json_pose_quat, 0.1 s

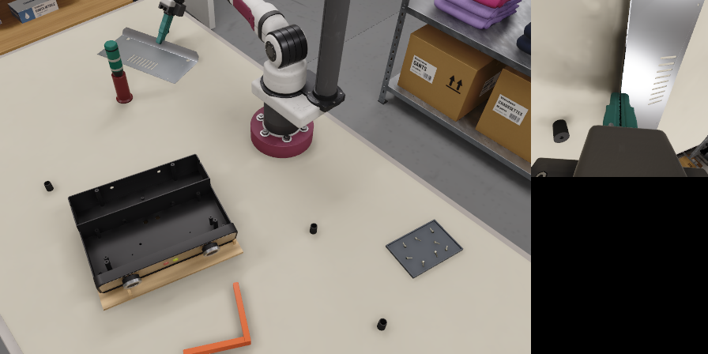R 15 -561 25, 52 0 -85, 82 29 50, 0. Camera 692 695 970, -44 -48 -76, -75 66 1
{"arm": {"position": [0.015, -0.561, 0.025], "rotation": [0.217, 0.573, 0.774, 0.161], "gripper": 0.000}}

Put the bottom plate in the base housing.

{"arm": {"position": [0.016, -0.562, 0.044], "rotation": [0.217, 0.571, 0.775, 0.160]}}
